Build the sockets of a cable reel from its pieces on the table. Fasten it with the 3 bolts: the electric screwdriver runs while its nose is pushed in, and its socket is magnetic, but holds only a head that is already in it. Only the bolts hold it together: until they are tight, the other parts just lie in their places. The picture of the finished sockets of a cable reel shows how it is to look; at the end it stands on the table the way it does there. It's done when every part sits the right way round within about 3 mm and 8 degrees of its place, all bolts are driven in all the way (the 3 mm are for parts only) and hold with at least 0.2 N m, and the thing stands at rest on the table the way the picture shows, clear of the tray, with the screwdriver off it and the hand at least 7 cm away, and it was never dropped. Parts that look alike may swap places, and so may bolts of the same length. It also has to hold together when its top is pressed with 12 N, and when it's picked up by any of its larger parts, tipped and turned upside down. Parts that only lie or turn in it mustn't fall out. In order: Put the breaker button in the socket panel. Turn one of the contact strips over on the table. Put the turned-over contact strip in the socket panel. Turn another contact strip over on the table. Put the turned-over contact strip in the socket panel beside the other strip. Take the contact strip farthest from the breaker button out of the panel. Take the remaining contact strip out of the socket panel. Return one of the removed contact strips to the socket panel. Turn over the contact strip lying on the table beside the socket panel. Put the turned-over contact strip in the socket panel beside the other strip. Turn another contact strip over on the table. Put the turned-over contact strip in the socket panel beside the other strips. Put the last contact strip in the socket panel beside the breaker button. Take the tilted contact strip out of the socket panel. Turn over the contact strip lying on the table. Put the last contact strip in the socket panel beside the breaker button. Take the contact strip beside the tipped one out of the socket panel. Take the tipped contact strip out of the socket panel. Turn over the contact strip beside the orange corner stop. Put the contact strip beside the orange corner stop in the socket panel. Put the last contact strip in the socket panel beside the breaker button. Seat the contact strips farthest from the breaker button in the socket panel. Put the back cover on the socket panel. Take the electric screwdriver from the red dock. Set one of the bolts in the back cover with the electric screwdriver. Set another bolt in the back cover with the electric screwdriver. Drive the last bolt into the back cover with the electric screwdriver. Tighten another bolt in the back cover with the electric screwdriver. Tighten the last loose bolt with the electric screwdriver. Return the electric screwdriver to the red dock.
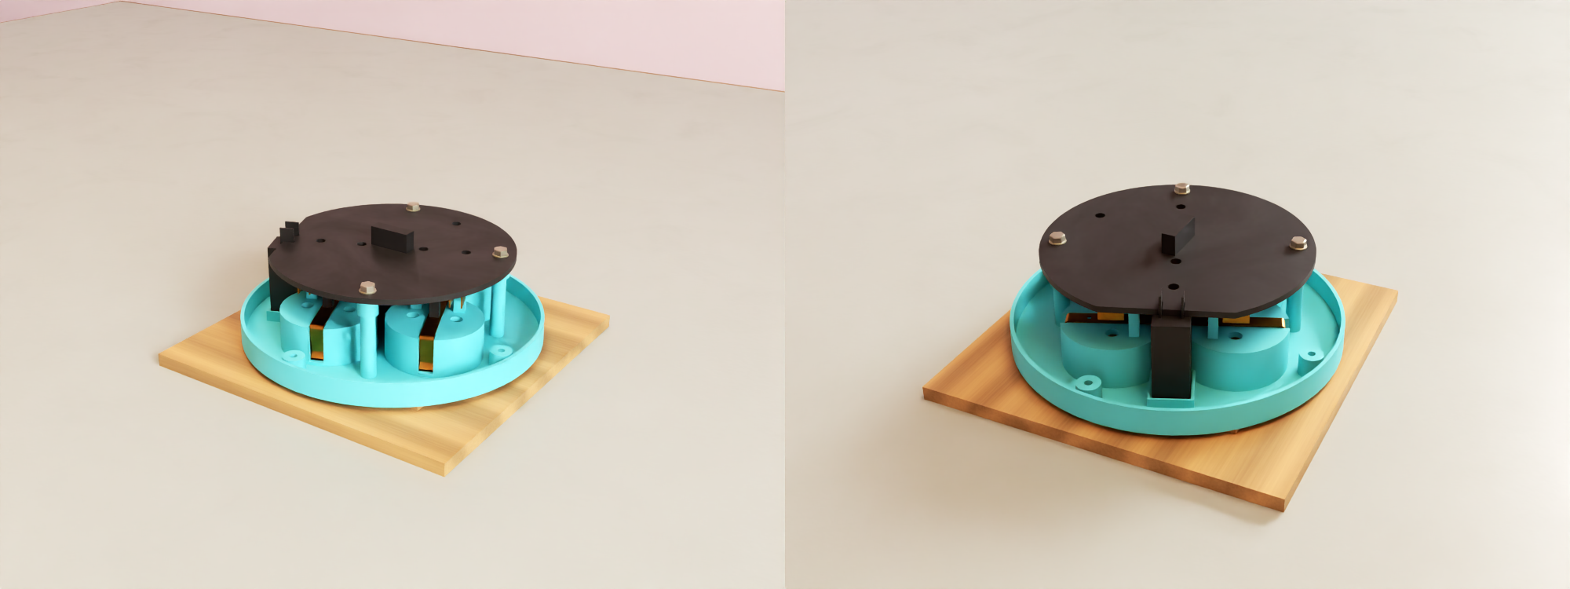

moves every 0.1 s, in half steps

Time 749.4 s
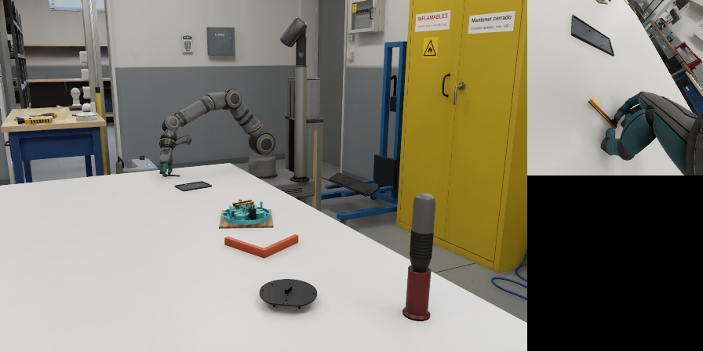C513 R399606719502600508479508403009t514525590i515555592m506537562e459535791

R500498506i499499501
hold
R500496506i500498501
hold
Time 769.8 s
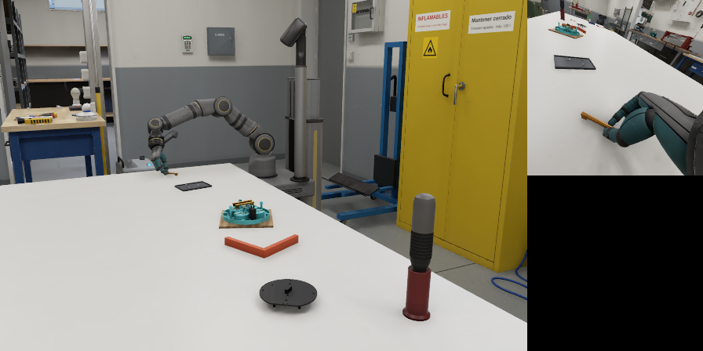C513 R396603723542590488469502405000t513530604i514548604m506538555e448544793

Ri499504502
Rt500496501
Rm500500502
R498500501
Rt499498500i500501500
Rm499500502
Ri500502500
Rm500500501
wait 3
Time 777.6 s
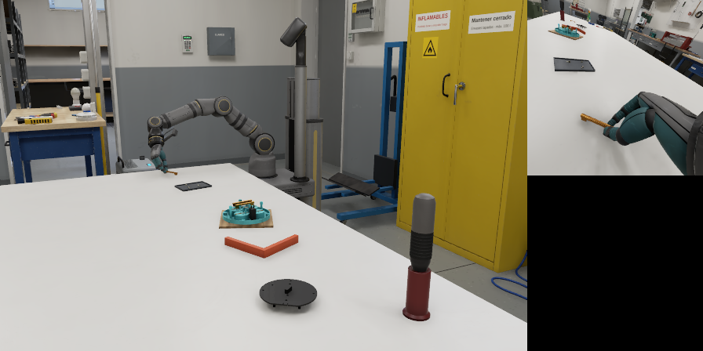C513 R396600722542590488469502405000t513532604i514546605m505537554e448543793

R501432502
R502422504
R504420505
R504430505
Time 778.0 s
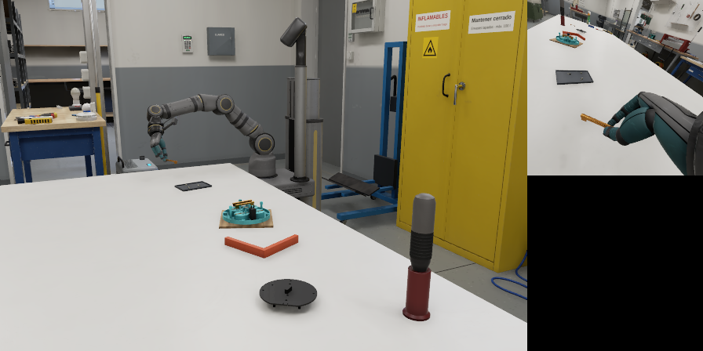C513 R397587723542590488469502405000t513532604i514546605m505537554e450541793

R502446504
R501466502i501496499
hold
R500494500
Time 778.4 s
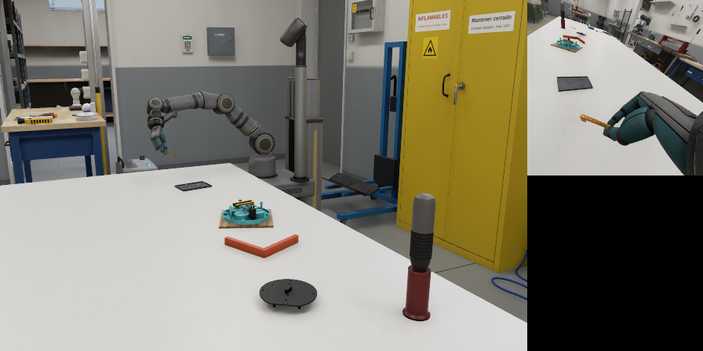C513 R397582723542590488469502405000t513532604i514547605m505537554e451541793

Rt500505498
Ri500495498
hold
hold
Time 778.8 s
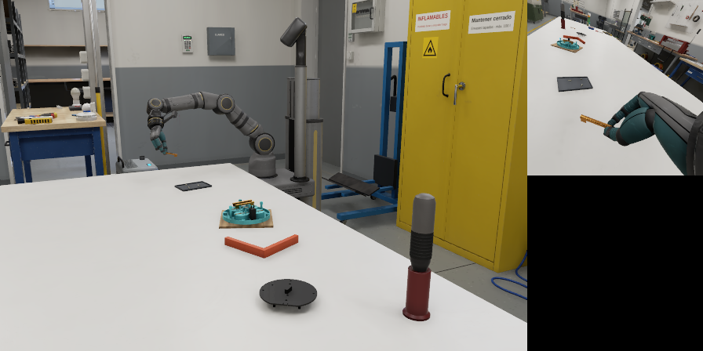C513 R397582723542590488469502405000t513532604i514546605m505537554e451541793

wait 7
Rt501505499
hold
hold
Rt501506498
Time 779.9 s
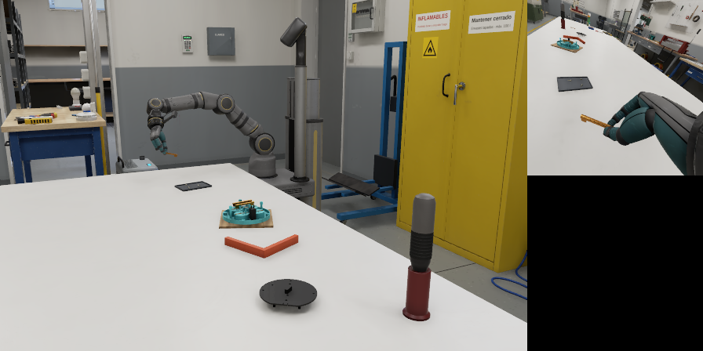C513 R397582723542590488469502405000t513532604i514546605m505537554e451541793

hold
hold
hold
hold
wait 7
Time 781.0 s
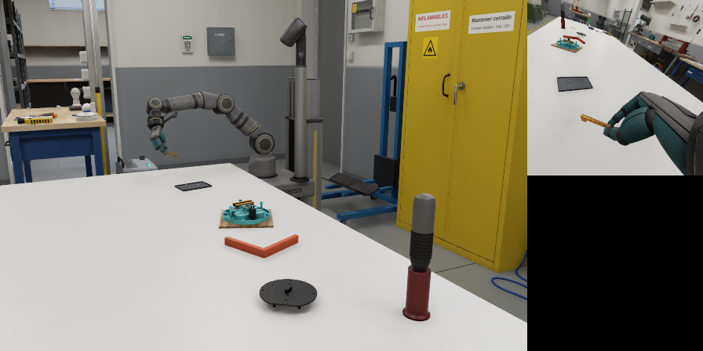C513 R397582723542590488469502405000t513533604i514547605m505537554e451541793

B500501500
B499505500
B499510500
B498516500
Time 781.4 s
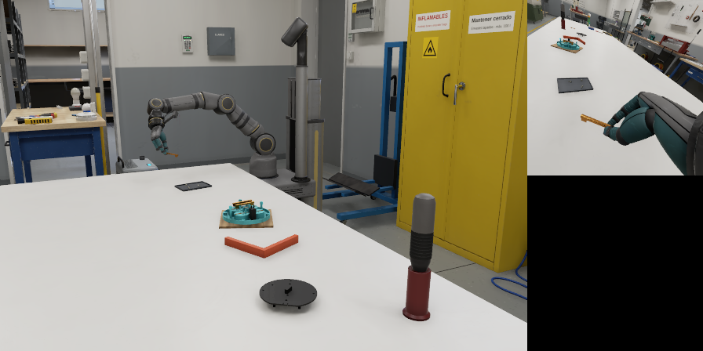C513 R398582721542590488469502405000t513533604i514547605m505537554e452541792

B498521500
B497525500
B496530500
B495535500
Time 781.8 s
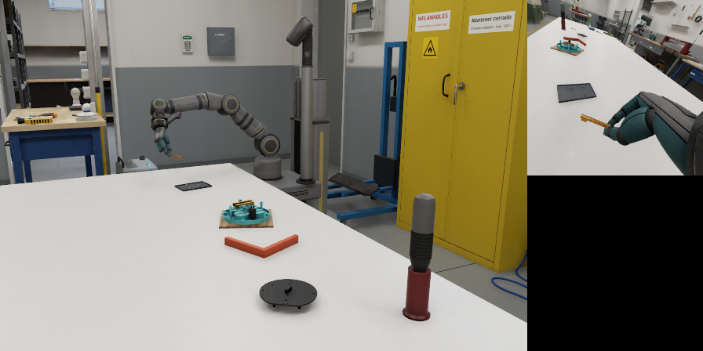C513 R404582711542590488469502405000t513533604i514547605m505537554e457541783

B495540500
B495544500
B494549500
B493553501
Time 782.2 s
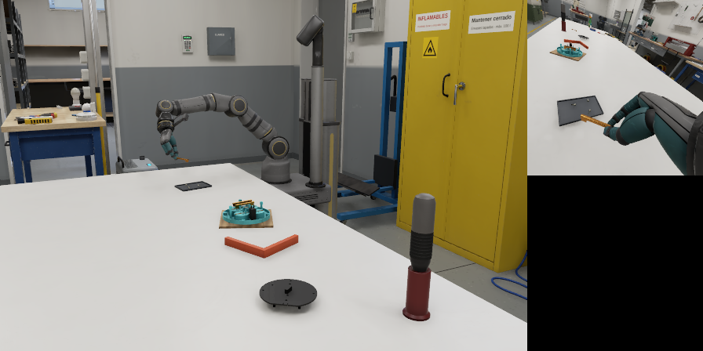C513 R414582694542590488469502405000t513533604i514547605m505537554e466541767

B493556501
B493560500
B492563500
B491566500
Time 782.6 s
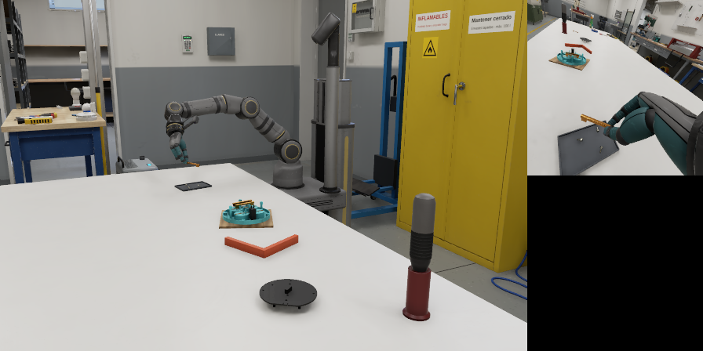C513 R427582672542590488470502405000t513533604i514547605m505537554e479541746

B491568500
B491571500
B491573500
B491575500
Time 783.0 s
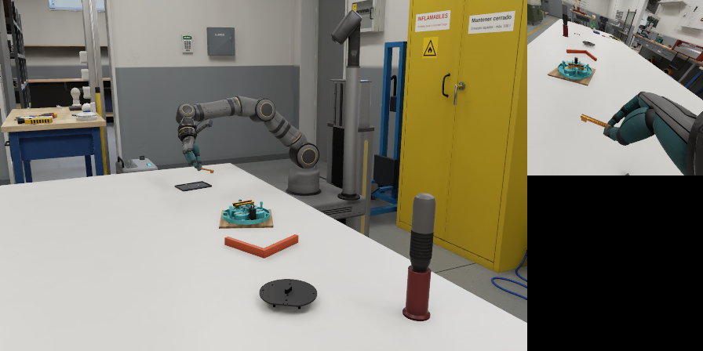C513 R442582646542590488470502405000t513533604i514547605m505537554e494541720

B491576501
B490577501
B490577500
B490578500
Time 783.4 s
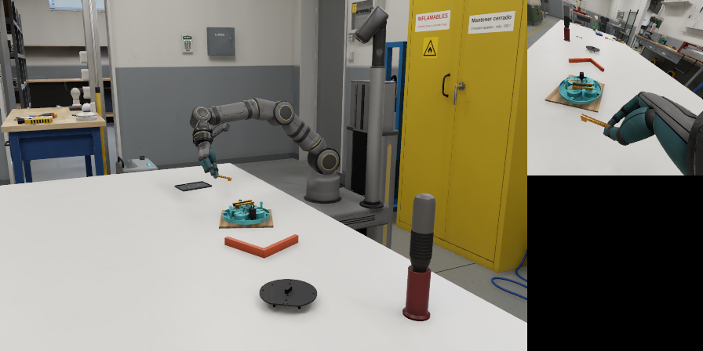C513 R459582619542590488470502405000t513533604i514547605m505537554e511541692

B491578500
B491577500
B491576500
B490575500
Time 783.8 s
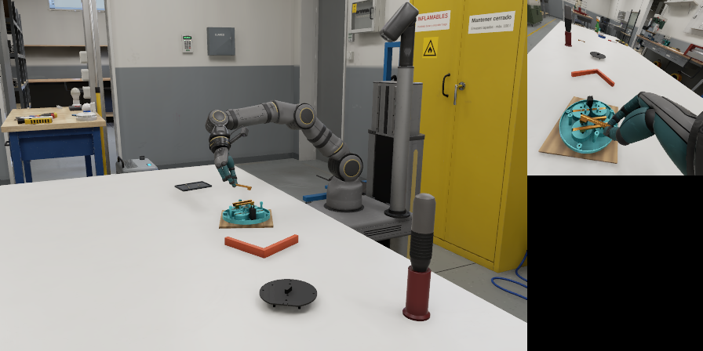C513 R475582591542590488470502405000t513533604i514547605m505537554e527541664

B490574500
Rt500505498 B491572501
B492569501
B492567500
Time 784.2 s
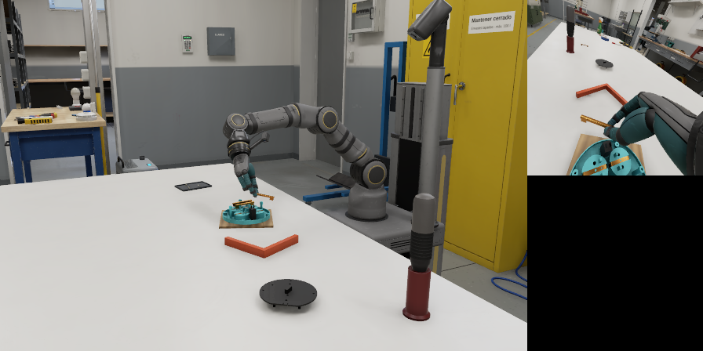C513 R491582565542590489470502405000t513532604i514547605m505537554e543541638

B492564500
B492561500
B493558500
B493554500
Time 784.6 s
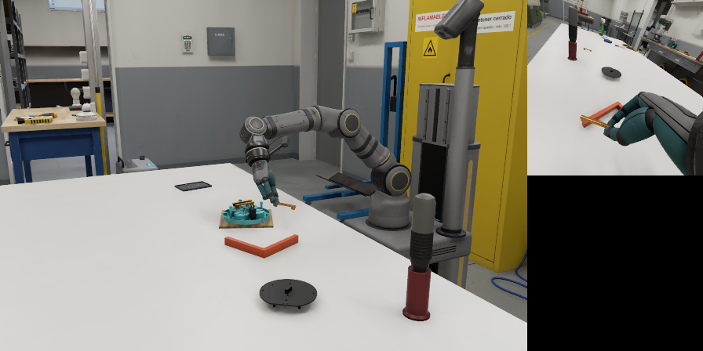C513 R504582543542590489470502405000t513532604i514547605m505537554e556541616

B494550500
Rt501505499 B494546500
B495542500
B495537501
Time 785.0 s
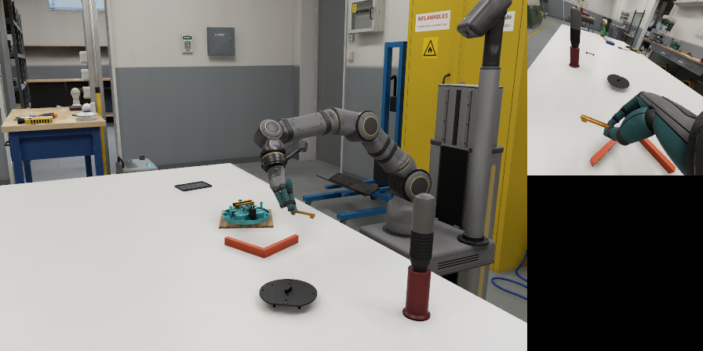C513 R514582527542590489470502405000t513532604i514546605m505537554e567541599

B496532501
B496528500
B497523500
B498518500
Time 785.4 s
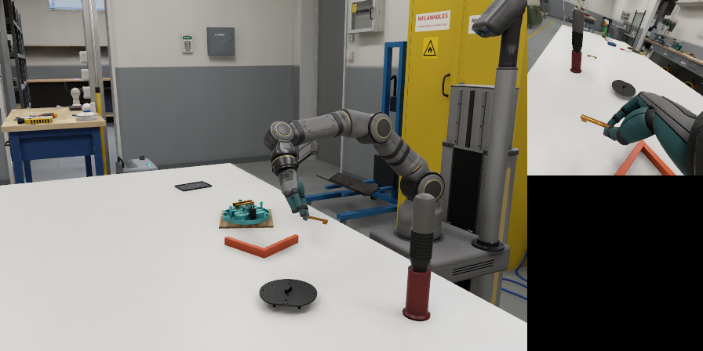C513 R520582517542590489470502405000t513532604i514546605m505537554e573541588

B499512500
B499507500
hold
hold
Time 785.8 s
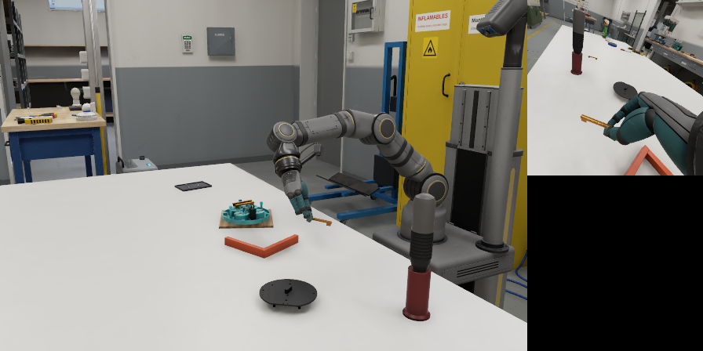C513 R521582515542590489470502405000t513532604i514546605m505537554e575541585

hold
hold
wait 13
R498498505500504500500
R494498513500512500500
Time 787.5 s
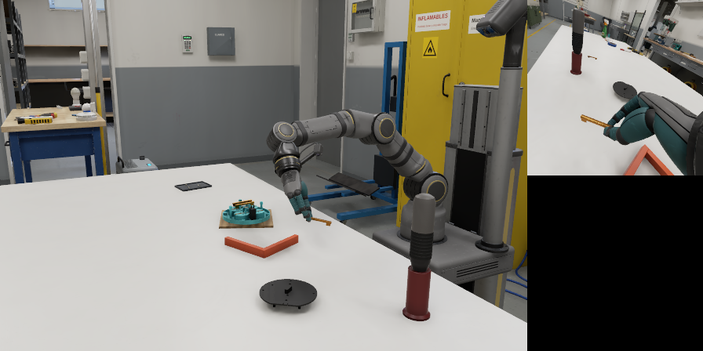C513 R521582515542590488469502405000t513532604i514546605m505537554e575541586

R489498526500526500500
R481500542501540502500
R475500555501554502500
R471502566503562503500
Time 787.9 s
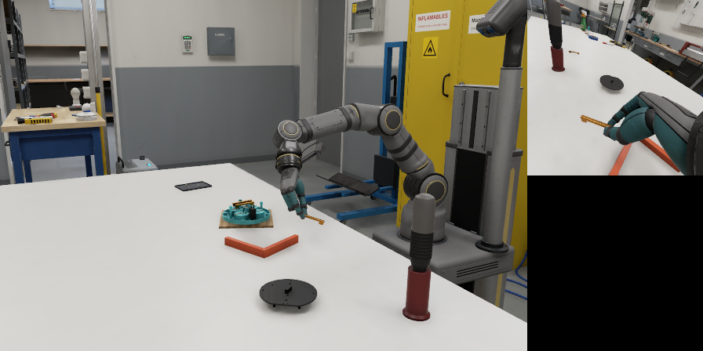C513 R517582522537590479448502415000t513532604i514546605m505537554e580535590

R470502568503566501500
R470500570503568503500
R472500570503568503500
R476498568503568503500
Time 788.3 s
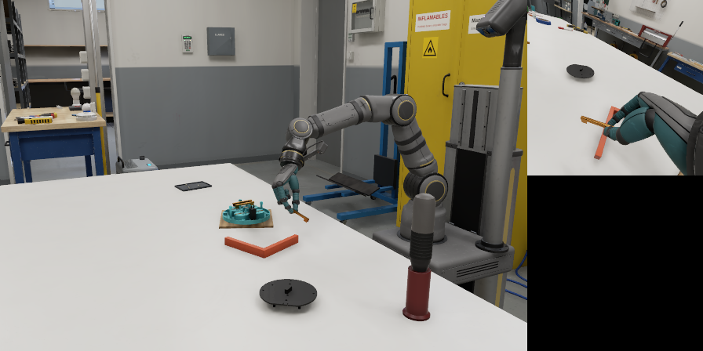C513 R512582533526591468419502441000t513532604i514546605m505537554e591528594

R475500566503568501500
R474500564501568502500
R471502566502568504500
R472500565503566503500
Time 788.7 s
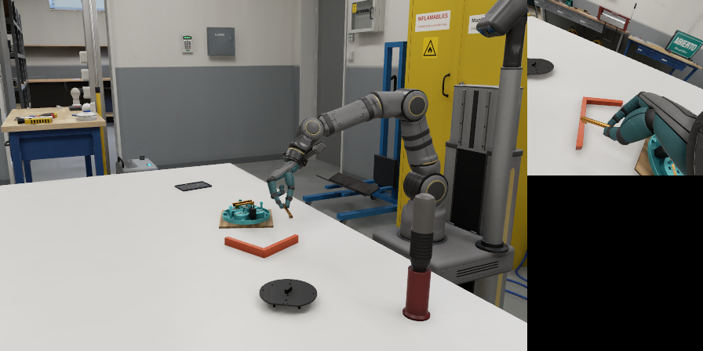C513 R507583544511592461403502477000t513532604i514546605m505537554e599525595

R472498565503566503500
R474496564503568503500
R474498564503568503500
R474498563503568501500
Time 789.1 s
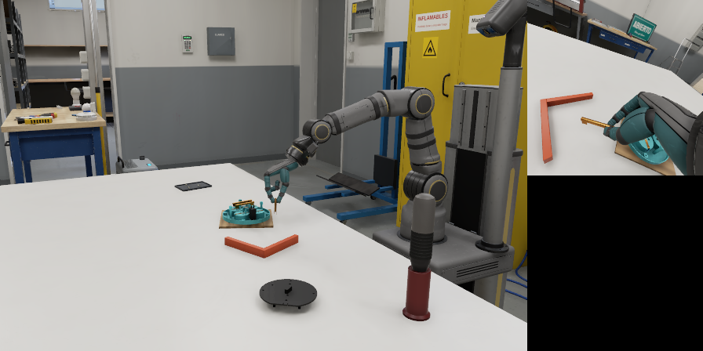C513 R502582555495592462401501516000t513532604i514546605m505537554e604524596

R474500563503568501500
R472500563503570503500
R470502564503570503500
R469500562503570503500
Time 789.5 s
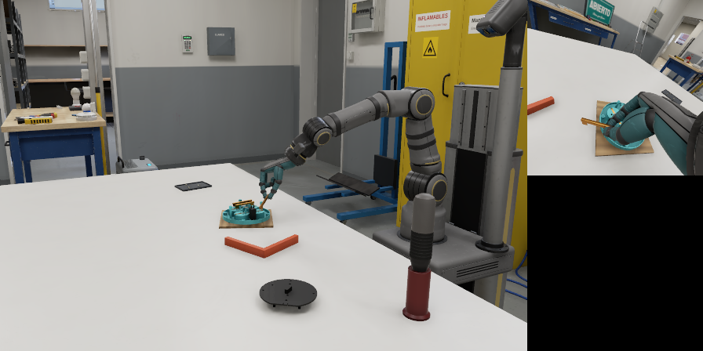C513 R497582566480593468415499552000t513532604i514546605m505537554e604524595

R468500560503568503500
R470500560503568503500
R472504559503568503500
R474510554503564503500t501506498
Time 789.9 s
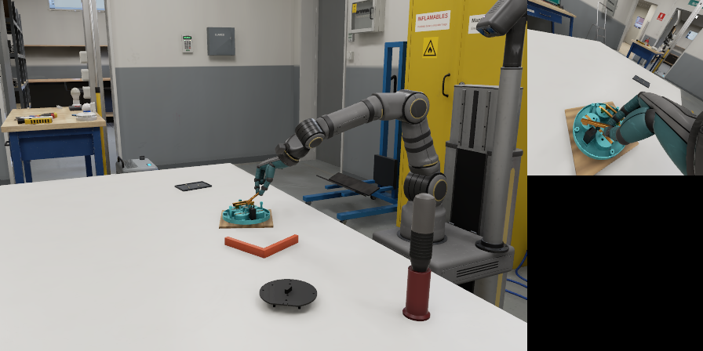C513 R492583576468593480441497581000t513532604i514546605m505537554e599526591

R481518544503556501500
R488524529503540501500
R495524515501524502500
hold
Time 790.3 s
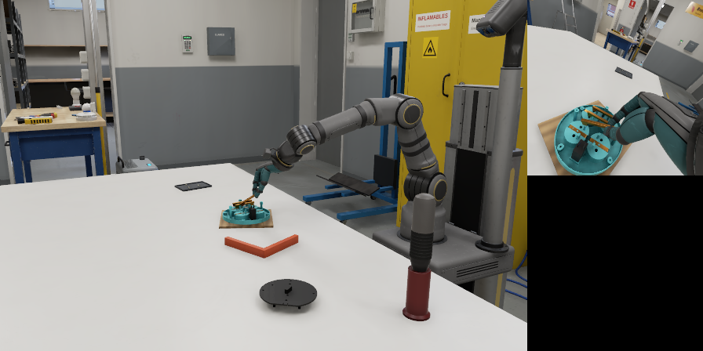C513 R490586581463592488461496592000t513533604i514547605m505537554e593529587

R501508502500504500500
hold
hold
hold
Rt500506498
